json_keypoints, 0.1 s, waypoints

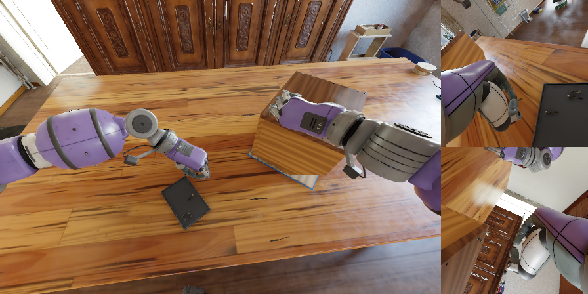R 524 -102 277, 97 7 -24, -7 100 1, 1, tips 18 35 107, 18 59 108, 6 43 74, -10 40 66. L 395 116 74, 0 -11 -99, 9 99 -11, 0, tips 18 -39 106, 19 -52 108, 6 -44 70, -10 -41 63. Base. Head 8 53. Camera 160 11 547, 60 9 -79, 15 -99 0
{"right": {"points": [408.0, -110.5, 306.5, 524.9, -113.1, 277.3, 523.4, -91.8, 277.4], "thumb": [17.6, 34.9, 106.6], "index": [18.2, 59.2, 107.8], "middle": [5.9, 43.2, 73.9], "ring": [-10.0, 39.9, 65.9]}, "left": {"points": [395.3, 128.5, 192.8, 395.8, 125.6, 72.4, 393.9, 105.8, 74.6], "thumb": [17.6, -38.6, 105.9], "index": [19.1, -51.7, 108.0], "middle": [6.0, -43.9, 70.0], "ring": [-10.3, -41.1, 62.7]}, "base": [0.0, 0.0, 0.000], "head": [0.148, 0.918]}

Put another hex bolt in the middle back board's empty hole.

{"right": {"points": [415.8, -110.5, 310.1, 530.8, -113.5, 274.4, 529.6, -92.0, 275.1], "thumb": [17.6, 34.6, 106.1], "index": [18.8, 59.6, 107.8], "middle": [6.2, 43.4, 73.7], "ring": [-10.0, 39.8, 65.9]}, "left": {"points": [390.5, 95.3, 216.6, 409.4, 84.2, 98.2, 404.8, 64.4, 101.1], "thumb": [16.9, -39.0, 106.0], "index": [19.6, -50.5, 107.7], "middle": [6.8, -44.1, 69.4], "ring": [-10.3, -41.0, 61.9]}, "base": [0.0, 0.4, -0.001], "head": [0.152, 0.916]}
